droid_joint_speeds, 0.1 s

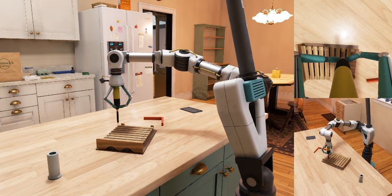R joints 122 4 -106 47 -69 91 -52, 722 52 127, 2 -2 -100, 4 -100 2, 19, tips 0 -17 166, 15 7 166, -13 7 166. Torso joints 169. Base. Camera -217 821 446, 67 -72 -20, -73 -68 -1

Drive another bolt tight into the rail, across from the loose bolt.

[-0.03, 0.02, 0.03, -0.02, 0.03, -0.03, -0.03, 0.97, 0.000, 0.000, 0.000, 0.000, 0.000, 0.000, 0.000, 0.000, 0.000, 0.000, 0.000, 0.000, 0.00]
